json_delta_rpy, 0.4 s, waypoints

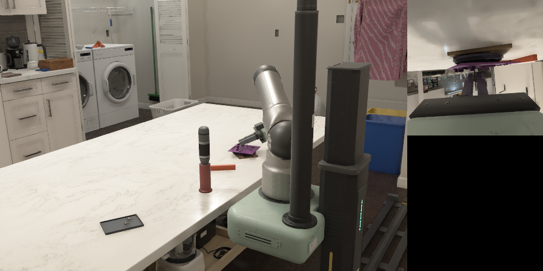R 447 -433 54, 71 60 -37, -65 76 0, 9. Base. Camera -466 1115 604, 56 -78 -28, -82 -58 -3

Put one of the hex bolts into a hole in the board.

{"arm": {"position": {"x": -1.3, "y": -1.0, "z": -5.0}, "grip": 0.07}}
